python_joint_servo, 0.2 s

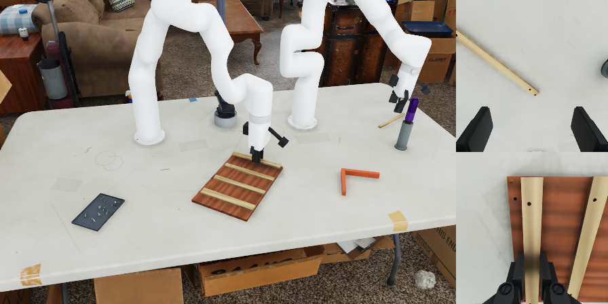R joints 86 21 -32 126 18 37 -10, 336 58 49, 0 0 -100, 79 -62 0, 17. L joints 1 -6 -75 139 -5 50 1, 166 690 105, 0 -13 -99, 95 -32 4, 89. Camera 1471 -265 861, -81 15 -56, 18 98 0
right.servo_j([1.502, 0.366, -0.550, 2.207, 0.317, 0.645, -0.181])
right.gripper.move(0.017)
left.servo_j([0.019, -0.112, -1.318, 2.435, -0.093, 0.869, 0.016])
left.gripper.move(0.089)

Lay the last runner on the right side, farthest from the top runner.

right.gripper.move(0.000)
left.servo_j([0.063, 0.003, -1.407, 2.451, 0.015, 0.719, -0.196])
